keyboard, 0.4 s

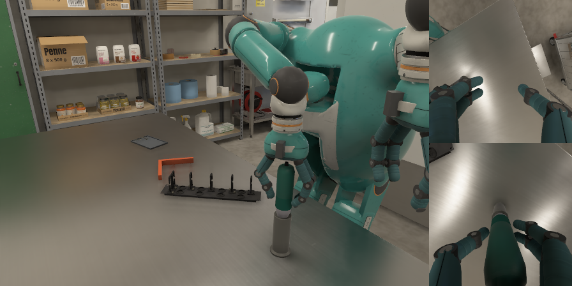R 141 348 584, 0 100 -4, 88 -2 -48, 40, tips 0 -28 144, 12 29 145, -12 29 145. L 259 216 386, 0 100 0, 2 0 -100, 60, tips 0 39 146, 12 -37 147, -12 -38 147. Base. Camera 1259, -1 36 93, 100 2 0

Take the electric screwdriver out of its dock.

R> d3 f7 w3 i4 z8 thumb 0 -12 4 index 0 8 2 middle 0 7 2
